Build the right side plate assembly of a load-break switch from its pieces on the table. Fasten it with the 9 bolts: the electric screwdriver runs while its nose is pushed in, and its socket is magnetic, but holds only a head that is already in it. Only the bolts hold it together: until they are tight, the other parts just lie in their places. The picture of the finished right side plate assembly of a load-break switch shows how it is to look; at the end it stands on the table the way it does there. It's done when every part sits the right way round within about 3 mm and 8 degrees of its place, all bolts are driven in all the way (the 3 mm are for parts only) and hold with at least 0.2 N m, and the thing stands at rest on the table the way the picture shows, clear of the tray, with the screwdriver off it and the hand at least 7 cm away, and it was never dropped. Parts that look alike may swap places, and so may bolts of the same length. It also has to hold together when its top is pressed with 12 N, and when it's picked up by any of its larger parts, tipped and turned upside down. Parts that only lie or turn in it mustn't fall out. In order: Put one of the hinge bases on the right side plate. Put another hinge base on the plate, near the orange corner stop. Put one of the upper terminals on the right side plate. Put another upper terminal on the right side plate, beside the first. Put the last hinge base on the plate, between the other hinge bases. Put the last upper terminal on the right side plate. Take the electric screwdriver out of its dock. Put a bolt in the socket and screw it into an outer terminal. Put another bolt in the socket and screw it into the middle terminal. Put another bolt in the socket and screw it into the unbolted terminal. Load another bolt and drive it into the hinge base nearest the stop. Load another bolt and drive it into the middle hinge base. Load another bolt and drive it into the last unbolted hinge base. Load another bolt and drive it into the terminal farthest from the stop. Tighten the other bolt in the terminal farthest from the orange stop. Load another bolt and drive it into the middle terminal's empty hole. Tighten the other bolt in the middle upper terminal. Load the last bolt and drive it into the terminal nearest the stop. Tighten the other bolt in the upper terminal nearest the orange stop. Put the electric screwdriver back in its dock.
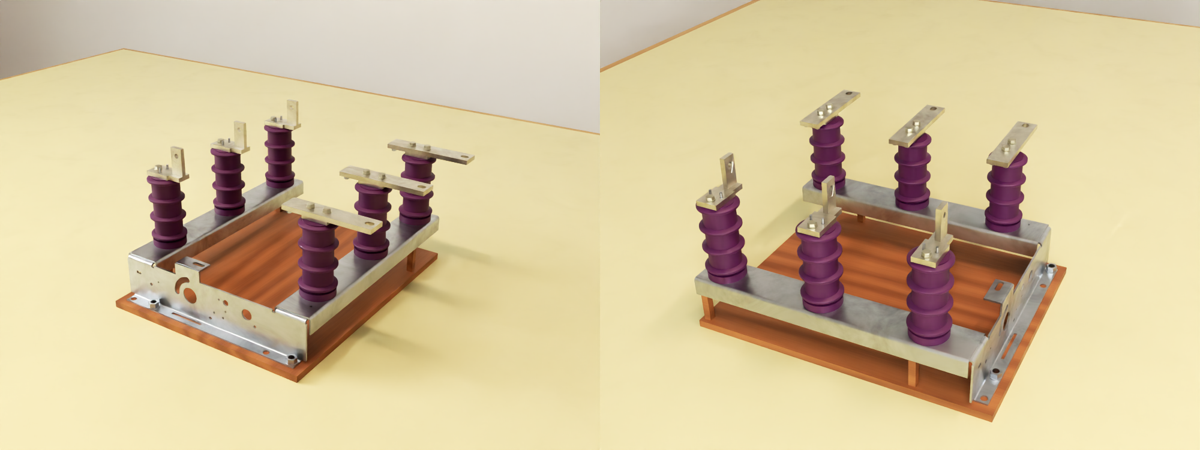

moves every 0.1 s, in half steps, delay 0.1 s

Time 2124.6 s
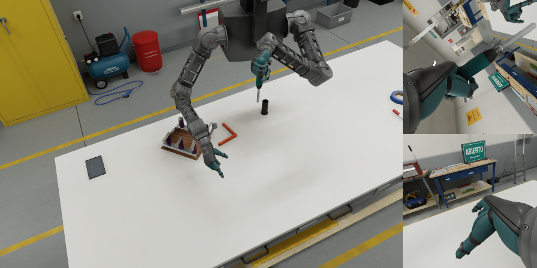C546 R498785473564575485476501403071t515488623i515606624m507543574r490540566e446761589 L550685505538504407593498537000t536437603i520464570m506465569r491468563e626732569

R404486530497524511500
R404486530497524511500 Lm499489490
R406484529497524511500
R406484529499526511500
R406486529499526511500
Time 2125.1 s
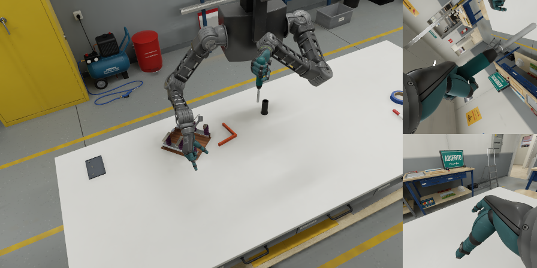C546 R471781481550581469454494411071t515488623i515606624m507543574r490540566e437759605 L550685505538504407593498538000t536437603i520464570m505465569r491468563e626732569

R406486527498526509500
R404486528500526508500
R404486528500526508500
R404486530499526506500 Lm500489489
R404488530501526506500
